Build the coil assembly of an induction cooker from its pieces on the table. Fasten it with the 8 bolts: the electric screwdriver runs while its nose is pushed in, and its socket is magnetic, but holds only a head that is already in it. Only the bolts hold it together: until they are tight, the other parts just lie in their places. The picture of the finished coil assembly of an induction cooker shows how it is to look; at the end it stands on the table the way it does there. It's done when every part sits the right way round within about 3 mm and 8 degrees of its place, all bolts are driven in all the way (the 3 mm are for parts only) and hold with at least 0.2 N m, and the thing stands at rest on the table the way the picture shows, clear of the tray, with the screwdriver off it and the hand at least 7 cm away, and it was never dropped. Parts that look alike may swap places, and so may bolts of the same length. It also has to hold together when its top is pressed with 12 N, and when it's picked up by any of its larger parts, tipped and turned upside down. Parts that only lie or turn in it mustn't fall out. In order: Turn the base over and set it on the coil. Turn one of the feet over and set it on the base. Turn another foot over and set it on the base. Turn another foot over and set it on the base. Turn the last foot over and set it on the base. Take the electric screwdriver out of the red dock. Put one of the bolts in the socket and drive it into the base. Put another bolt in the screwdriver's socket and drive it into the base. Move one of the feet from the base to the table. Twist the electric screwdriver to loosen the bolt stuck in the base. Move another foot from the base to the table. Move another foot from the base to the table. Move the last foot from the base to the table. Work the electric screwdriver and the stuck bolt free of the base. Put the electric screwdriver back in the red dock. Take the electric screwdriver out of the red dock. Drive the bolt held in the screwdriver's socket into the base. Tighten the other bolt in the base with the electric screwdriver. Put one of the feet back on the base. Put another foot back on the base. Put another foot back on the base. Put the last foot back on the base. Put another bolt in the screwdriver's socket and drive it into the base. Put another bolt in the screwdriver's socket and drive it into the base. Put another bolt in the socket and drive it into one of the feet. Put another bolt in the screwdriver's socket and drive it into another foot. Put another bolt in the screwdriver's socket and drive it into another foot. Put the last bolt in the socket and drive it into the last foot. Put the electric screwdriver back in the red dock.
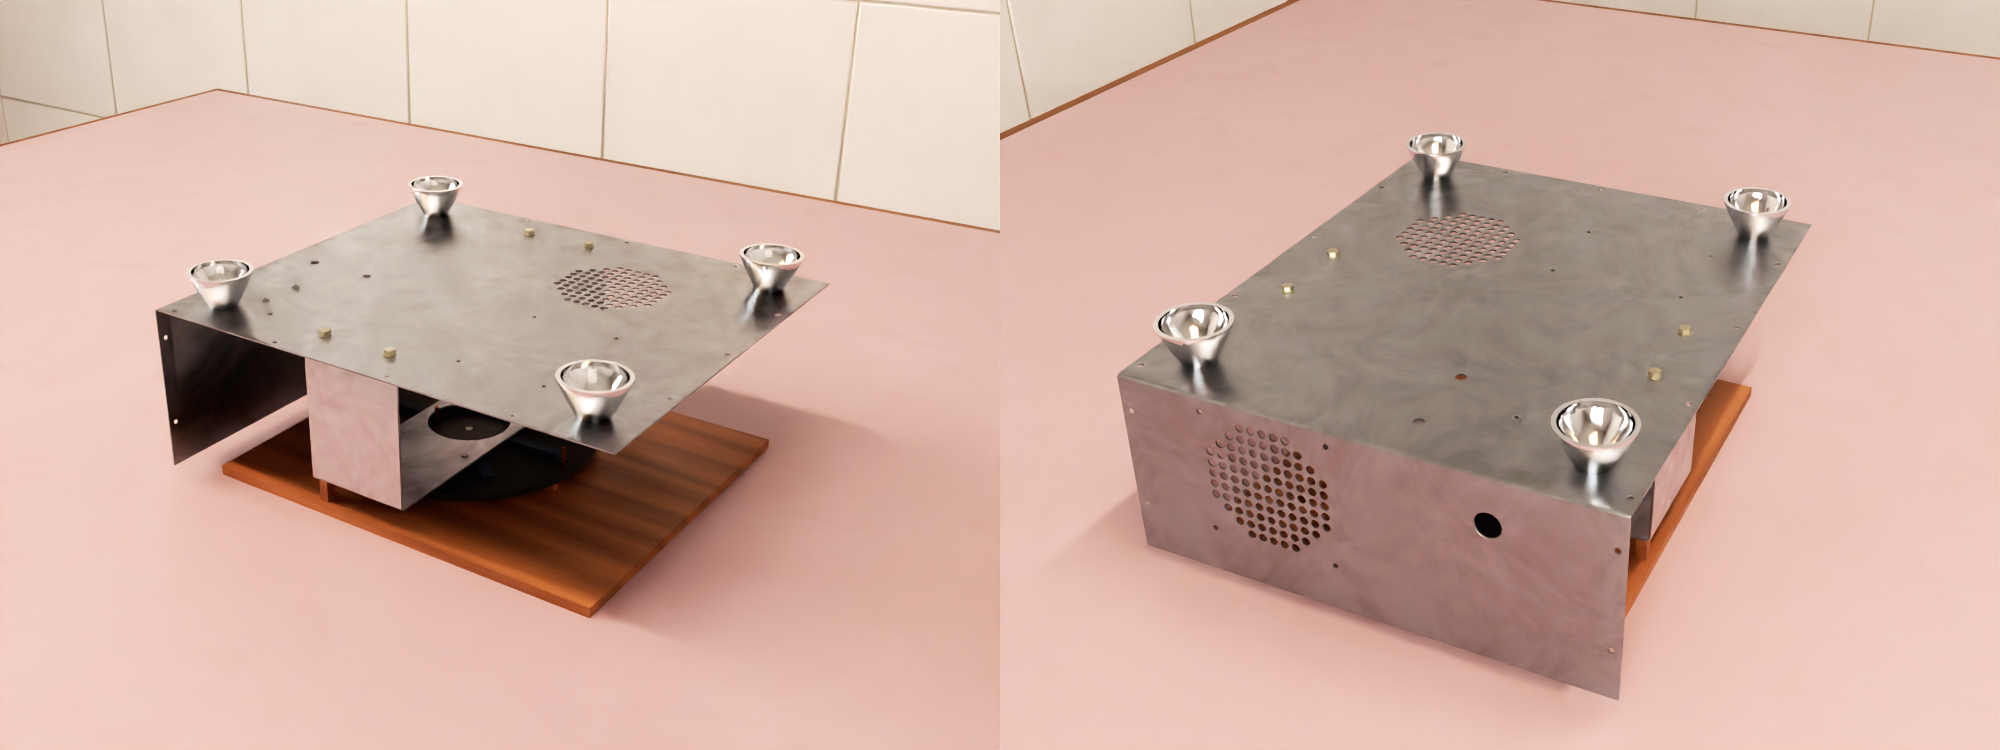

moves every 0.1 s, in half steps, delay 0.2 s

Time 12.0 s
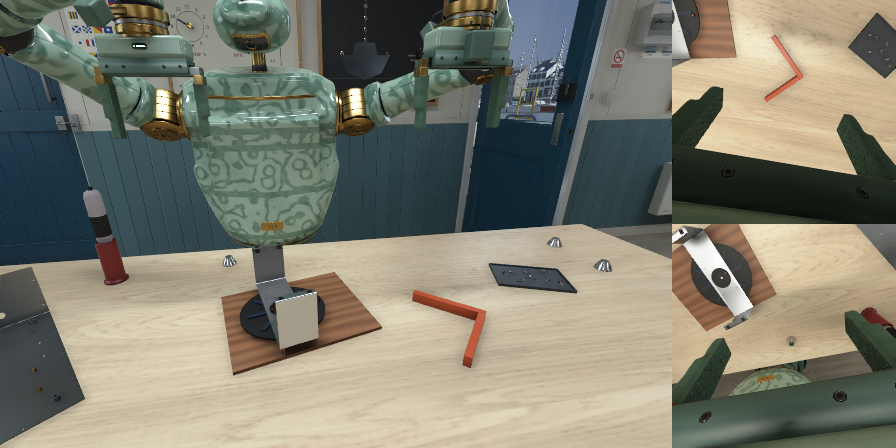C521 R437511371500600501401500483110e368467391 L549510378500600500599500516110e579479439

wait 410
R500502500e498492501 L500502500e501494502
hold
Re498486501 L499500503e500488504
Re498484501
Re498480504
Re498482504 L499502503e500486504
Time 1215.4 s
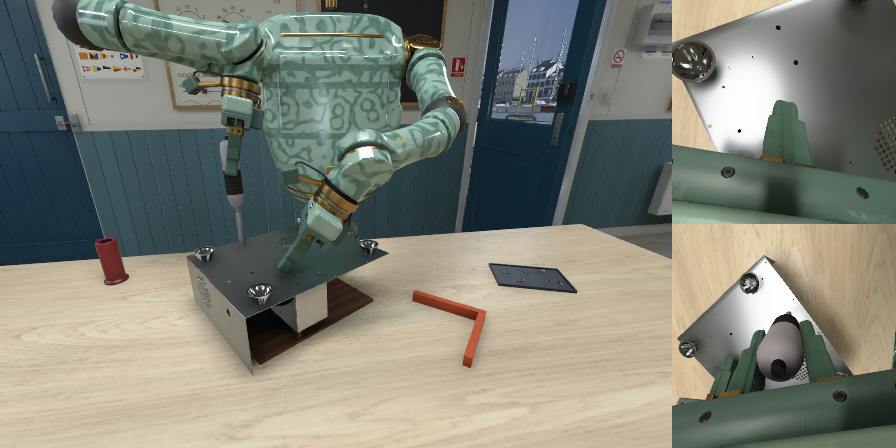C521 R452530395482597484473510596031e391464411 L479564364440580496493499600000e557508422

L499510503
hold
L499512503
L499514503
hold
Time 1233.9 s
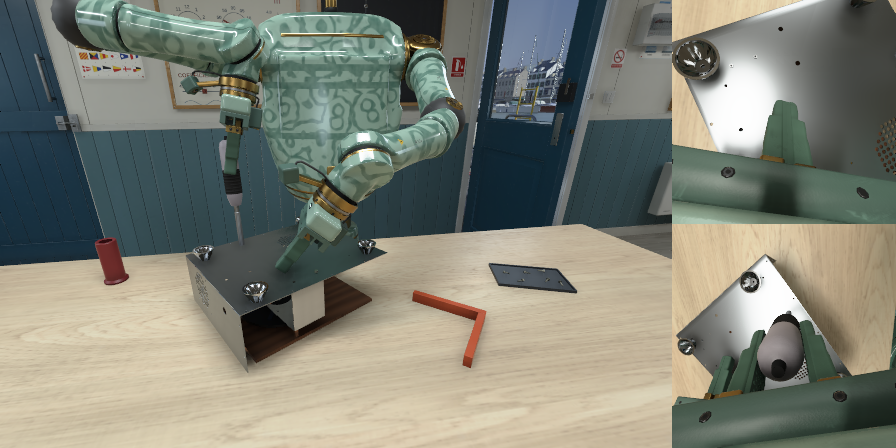C521 R451530396482597484472511596031e390464412 L478564364438579497493499600000e556509422

hold
hold
hold
hold
hold
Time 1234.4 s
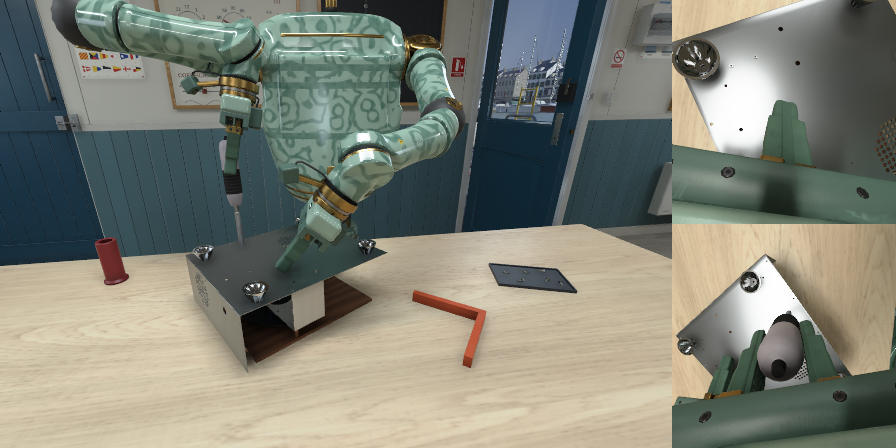C521 R451530396482597484472511596031e390464412 L478564364438579497493499600000e556509422

hold
hold
hold
hold
hold
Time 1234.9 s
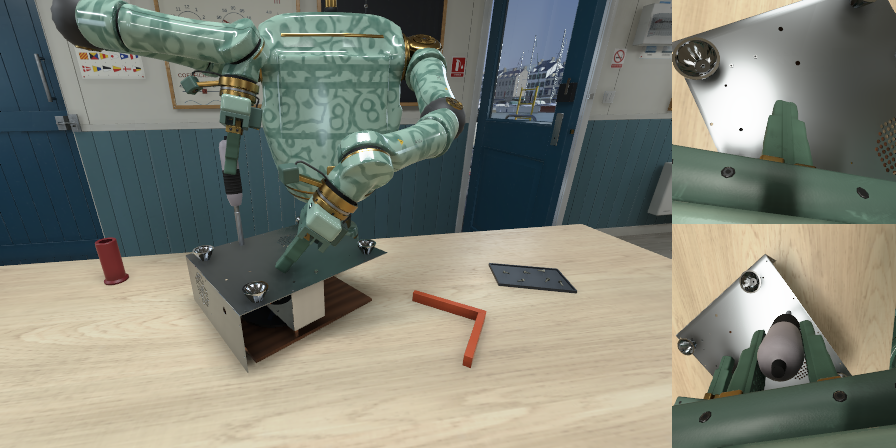C521 R451530396482597484472511596031e390464412 L478564364438579497493499600000e556509422

hold
hold
hold
hold
hold
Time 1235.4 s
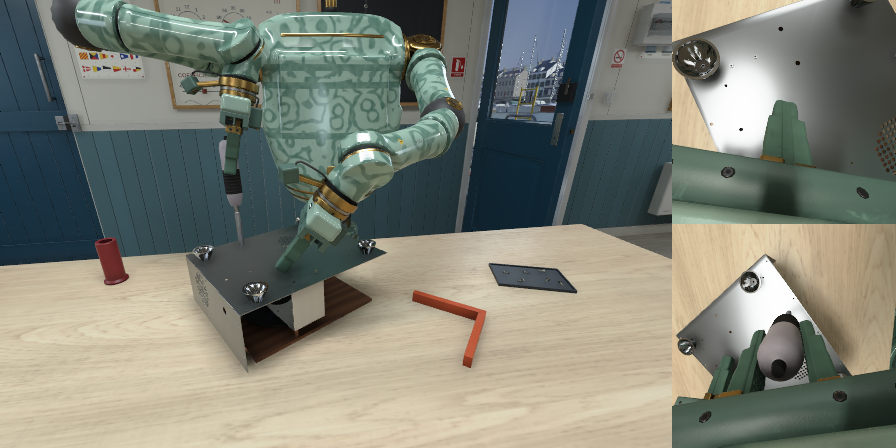C521 R451530396483597484472511596031e390464412 L478564364438579497493499600000e556509422

hold
hold
hold
hold
hold
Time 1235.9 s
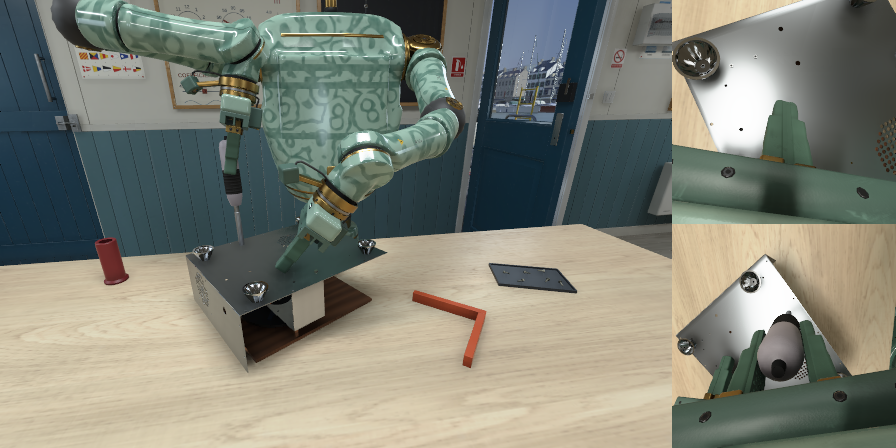C521 R451530396482597484472511596031e390464412 L478564364438579497493499600000e556509422

hold
hold
hold
hold
hold
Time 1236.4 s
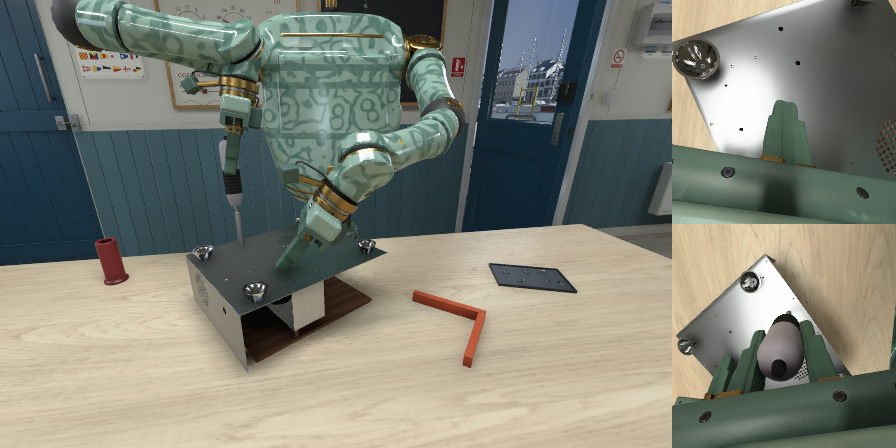C521 R451530396482597484472511596031e390464412 L478564364438579497493499600000e556509422

hold
hold
hold
hold
hold
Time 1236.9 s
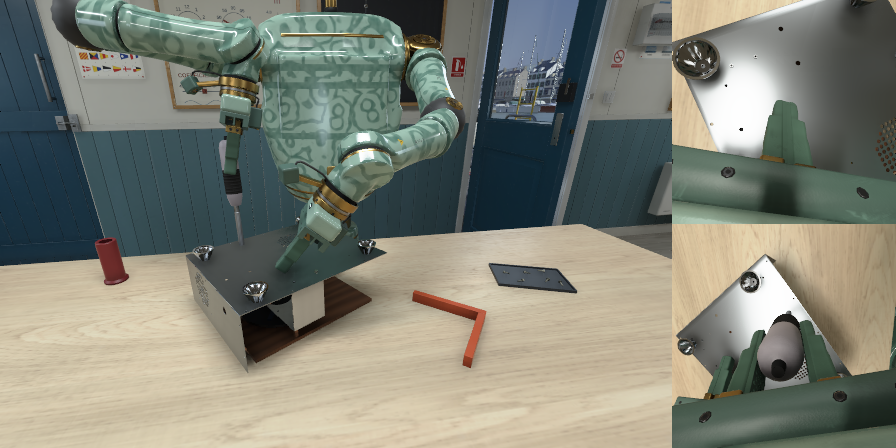C521 R451530396483597484472511596031e390464412 L478564364438579497493499600000e556509422

hold
hold
hold
hold
hold
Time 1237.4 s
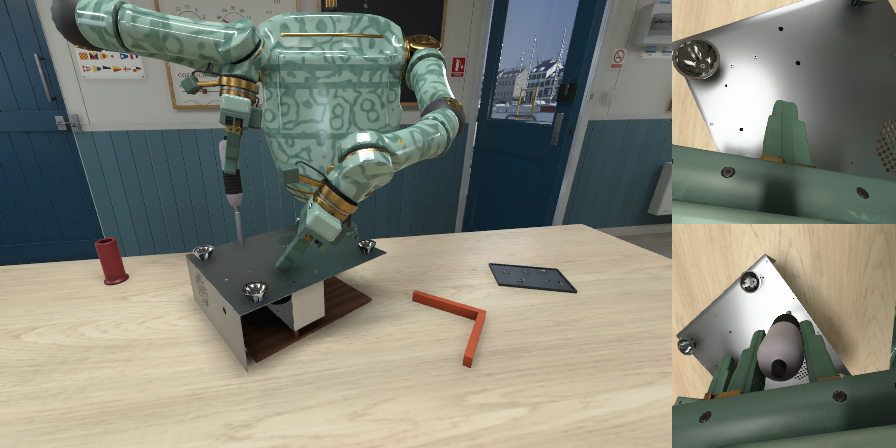C521 R451530396482597484472511596031e390464412 L478564364438579497493499600000e556509422

hold
hold
hold
hold
hold
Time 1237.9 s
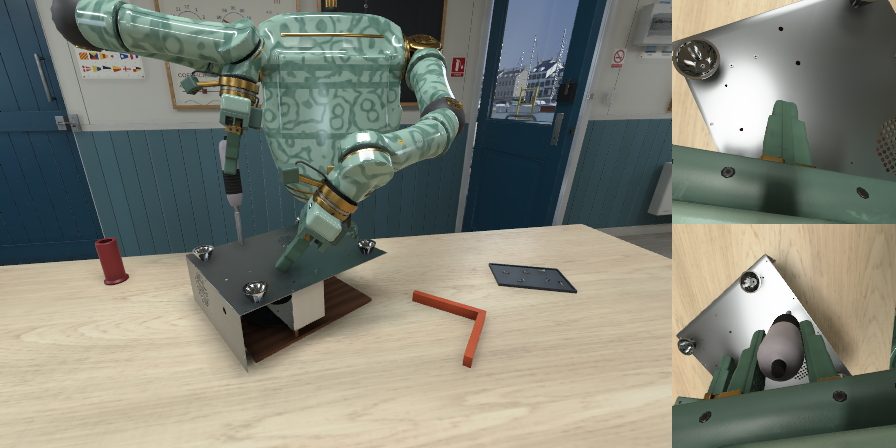C521 R451530396482597484472511596031e390464412 L478564364438579497493499600000e556509422

hold
hold
hold
hold
hold
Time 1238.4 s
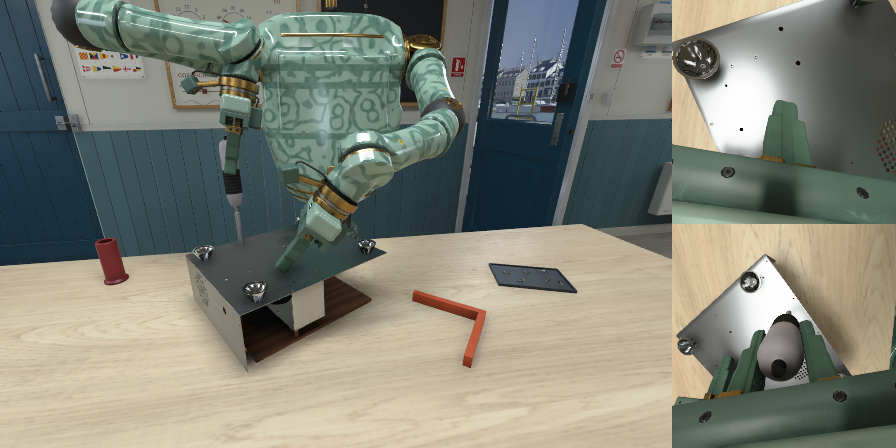C521 R451530396482597484472510596031e390464412 L478564364438579497493499600000e556509422

hold
hold
hold
hold
hold
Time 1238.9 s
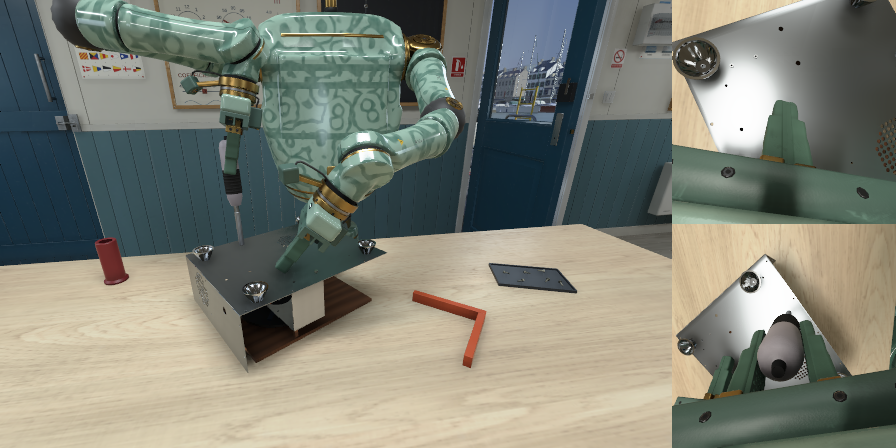C521 R451530396482597484472511596031e390464412 L478564364438579497493499600000e556509422

hold
hold
hold
hold
hold
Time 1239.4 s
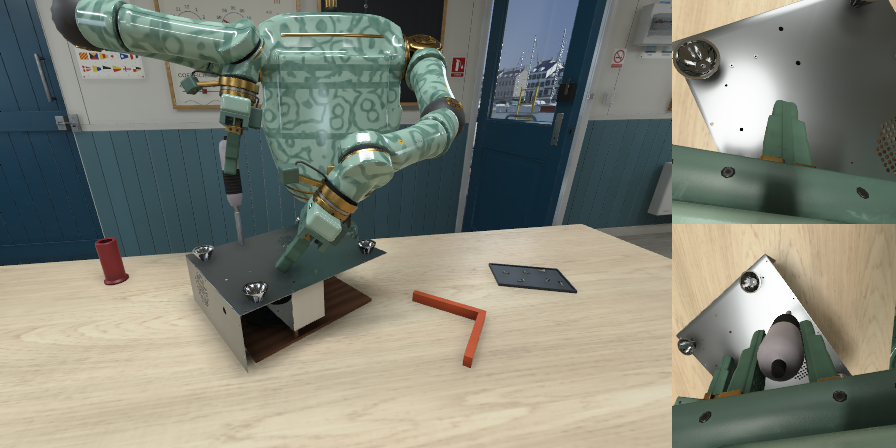C521 R451530396482597484472510596031e390464412 L478564364438579497493499600000e556509422

hold
hold
hold
hold
hold
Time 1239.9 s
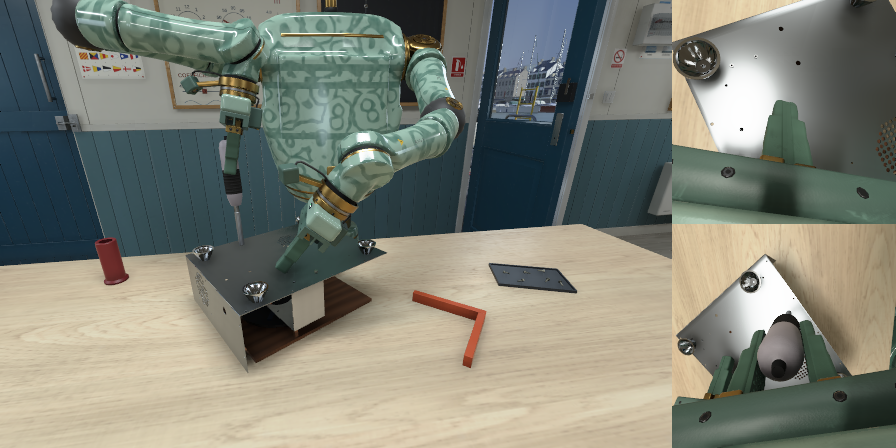C521 R451530396482597484472510596031e390464412 L478564364438579497493499600000e556509422

hold
hold
hold
hold
hold
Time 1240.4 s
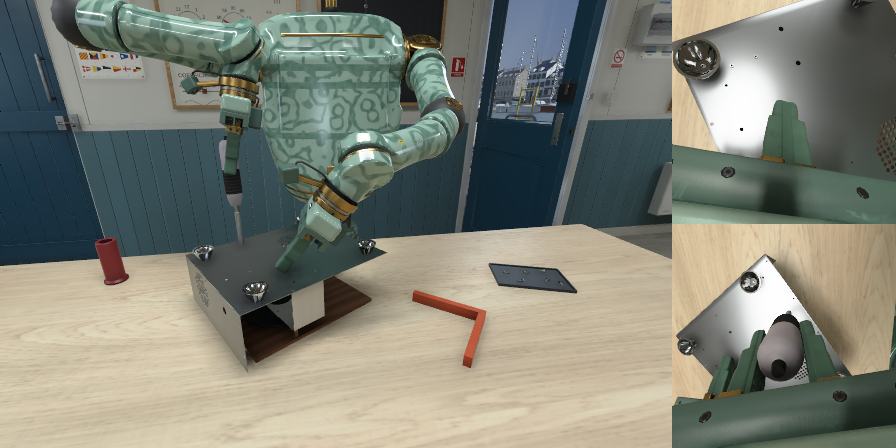C521 R451530396482597484472510596031e390464412 L478564364438579497493499600000e556509422

hold
hold
hold
hold
hold
